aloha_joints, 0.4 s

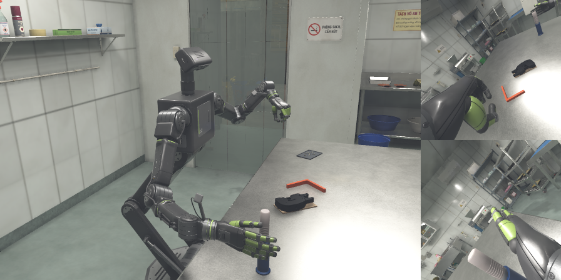R joints 5 38 36 71 109 -48 12, 507 -559 195, 71 70 0, 70 -71 0, 29, tips 56 104 74, 26 143 96, 4 153 101, -17 145 97, -40 123 85. L joints 18 62 14 123 89 -83 -6, 402 301 285, 16 -14 -98, -75 63 -21, 4, tips 18 -33 107, 18 -61 108, 6 -43 74, -10 -40 66, -21 -39 60. Torso joints 396. Base. Camera 706 -1468 749, -35 89 -30, 93 36 -2
[0.309, 1.079, 0.249, 2.151, 1.551, -1.450, -0.113, 0.04, 0.018, -0.033, 0.107, 0.018, -0.061, 0.108, 0.006, -0.043, 0.074, -0.010, -0.040, 0.066, -0.021, -0.039, 0.060, 0.091, 0.668, 0.626, 1.233, 1.906, -0.846, 0.203, 0.31, 0.056, 0.104, 0.074, 0.026, 0.143, 0.096, 0.004, 0.153, 0.101, -0.017, 0.145, 0.097, -0.040, 0.123, 0.085, 0.396, 0.000, 0.000, 0.000]

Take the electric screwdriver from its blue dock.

[0.309, 1.079, 0.249, 2.151, 1.551, -1.450, -0.113, 0.04, 0.018, -0.033, 0.107, 0.018, -0.060, 0.107, 0.006, -0.044, 0.074, -0.010, -0.040, 0.066, -0.021, -0.039, 0.059, 0.081, 0.656, 0.617, 1.267, 1.891, -0.823, 0.222, 0.31, 0.056, 0.104, 0.074, 0.026, 0.143, 0.096, 0.004, 0.153, 0.101, -0.017, 0.144, 0.098, -0.040, 0.124, 0.085, 0.396, 0.000, 0.000, 0.000]
